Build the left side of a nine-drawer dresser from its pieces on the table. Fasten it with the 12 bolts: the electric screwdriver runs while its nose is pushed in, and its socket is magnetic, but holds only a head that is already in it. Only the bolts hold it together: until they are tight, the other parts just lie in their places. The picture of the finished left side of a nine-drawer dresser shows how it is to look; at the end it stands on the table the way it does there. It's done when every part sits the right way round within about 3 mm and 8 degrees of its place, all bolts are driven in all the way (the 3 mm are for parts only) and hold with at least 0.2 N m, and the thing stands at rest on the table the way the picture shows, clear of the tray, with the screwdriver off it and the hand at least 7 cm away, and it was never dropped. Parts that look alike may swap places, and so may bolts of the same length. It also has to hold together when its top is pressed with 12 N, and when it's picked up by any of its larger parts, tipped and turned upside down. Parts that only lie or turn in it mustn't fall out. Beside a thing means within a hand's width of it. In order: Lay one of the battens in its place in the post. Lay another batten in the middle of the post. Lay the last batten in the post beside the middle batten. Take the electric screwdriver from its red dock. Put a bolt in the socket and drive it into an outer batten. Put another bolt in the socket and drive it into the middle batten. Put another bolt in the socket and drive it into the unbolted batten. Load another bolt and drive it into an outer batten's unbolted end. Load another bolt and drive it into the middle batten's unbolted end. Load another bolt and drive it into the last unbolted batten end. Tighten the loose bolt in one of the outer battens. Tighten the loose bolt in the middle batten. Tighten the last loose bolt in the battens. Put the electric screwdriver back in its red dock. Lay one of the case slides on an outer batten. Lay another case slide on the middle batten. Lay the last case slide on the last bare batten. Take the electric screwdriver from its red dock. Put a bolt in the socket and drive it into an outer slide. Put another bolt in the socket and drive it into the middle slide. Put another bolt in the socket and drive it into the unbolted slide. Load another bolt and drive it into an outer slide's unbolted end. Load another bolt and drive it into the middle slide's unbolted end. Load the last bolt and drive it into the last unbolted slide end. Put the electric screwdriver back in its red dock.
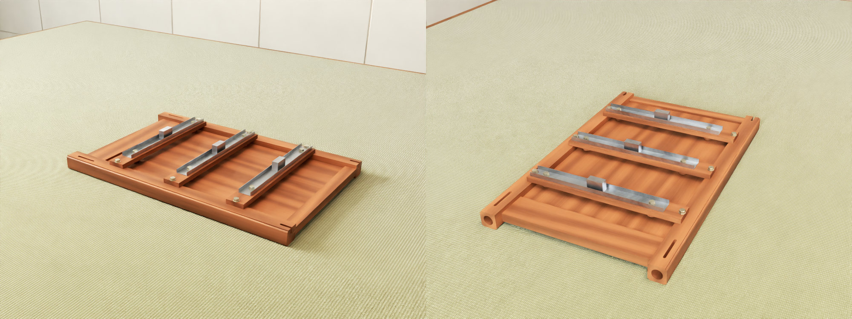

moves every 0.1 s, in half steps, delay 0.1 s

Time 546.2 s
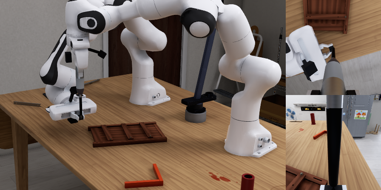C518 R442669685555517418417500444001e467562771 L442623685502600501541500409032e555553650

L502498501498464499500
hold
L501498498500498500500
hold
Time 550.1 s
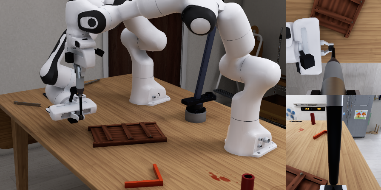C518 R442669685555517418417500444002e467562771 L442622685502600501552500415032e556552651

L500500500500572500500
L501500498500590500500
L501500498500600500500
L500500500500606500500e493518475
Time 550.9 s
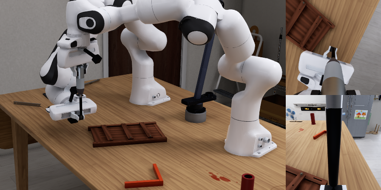C518 R442669685555517418417500444001e468562771 L442623685501600499428500430032e554558643

L502498501500524500500
hold
hold
hold
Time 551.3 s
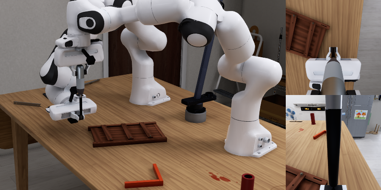C518 R442669685555517418417500444002e467562771 L442623685501600499417500444032e554558642

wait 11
L500498500
L500496500
Le498506493
L500496500
L498496499502502499500
hold
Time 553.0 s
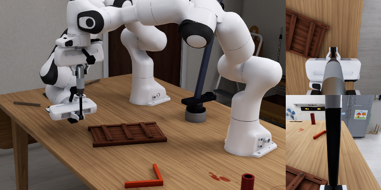C518 R442669685555517418417500444002e468562771 L442622685501600499417500444032e553559641

L500498500500500500500
hold
hold
hold
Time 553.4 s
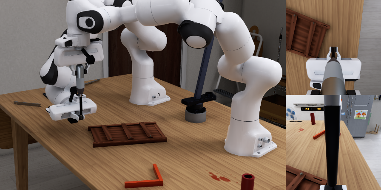C518 R442669685555517418417500444002e467562771 L442622685501600499417500444032e553559642

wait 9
L500500500
L500502500500496500500
L500502500500480500500
L500500500500460500500
L500498500500436500500
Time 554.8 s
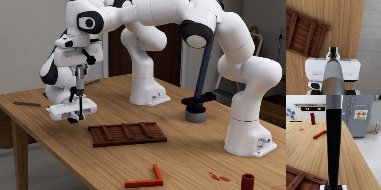C518 R442669685555517418417500444002e467562771 L442623685501600499424500436032e554558643

L500498500500414500500
L501498502500400500500e504484520
L501498502500396500500
L502498501500394500500
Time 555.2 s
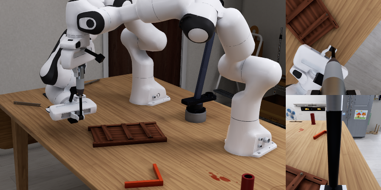C518 R442669685555517418417500444001e467562771 L442623685501600500480501402032e555555647

L500498500500398500500
L500498500501414498500e502492515
L500498500501436498500
L500498500500466500500
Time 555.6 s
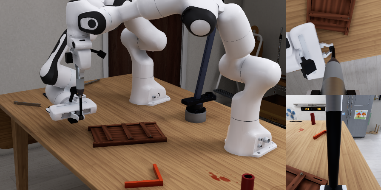C518 R442669685555517418417500444002e467562771 L442623685501600501548500413032e556552651

hold
hold
hold
hold
hold
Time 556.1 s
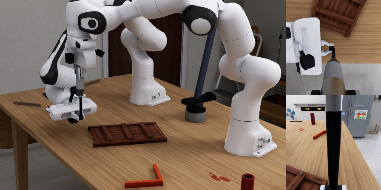C518 R442669685555517418417500444001e467562771 L442623685501600501556500417032e556552651

hold
hold
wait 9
L500494500
hold
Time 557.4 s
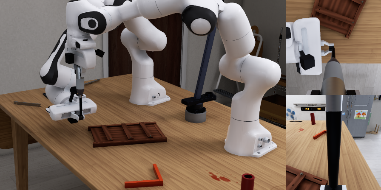C518 R442669685555517418417500444001e468562771 L442623685501600501556500417032e556552651

hold
hold
hold
hold
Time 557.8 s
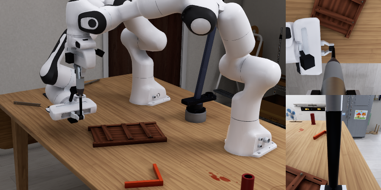C518 R442669685555517418417500444002e468562771 L442623685501600501556500417032e556552651

hold
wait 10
R500502500501500498514
R500502500501500498513
hold
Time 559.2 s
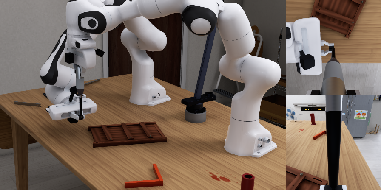C518 R442669685555517418417500444002e467562771 L442623685501600501556500417032e556552651

L502496501501500498500
hold
L500496500
L498492499
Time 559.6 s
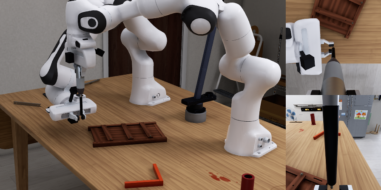C518 R442669685555517418417500444015e467562771 L442622685502600501556500417032e556552651

L500484500
L500478500
L500476500
L500482500
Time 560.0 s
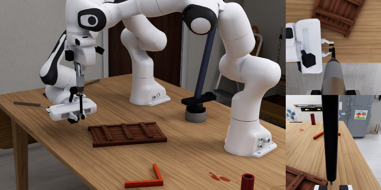C518 R442669685555517418417500444015e467562771 L442619685502600501556500417032e556551652

L500488500
L500494500
hold
hold
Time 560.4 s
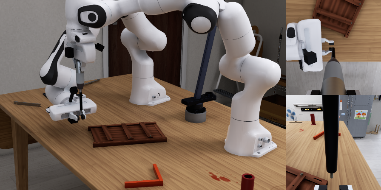C518 R442669685555517418417500444015e467562771 L442617685502600501556500417032e557551652

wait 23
R499500502 L505500504500502500500
R499500504 L512502508500504500500
R495498511499498502500 L524504518499508502500
R487496521499498504500 L538508526500514500500
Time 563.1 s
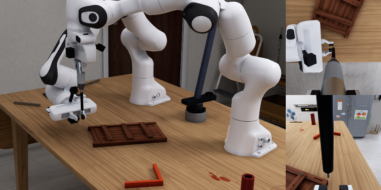C518 R442669685555517418417500444015e467562771 L444618686502600501554500416032e559549653

R481496536498498512500 L555510539500520500500e534474504
R479498550496496520500 L567514547500524500500
R476502566495492530500 L573514555500526500500
R474504580495490538496 L579514557501526498500
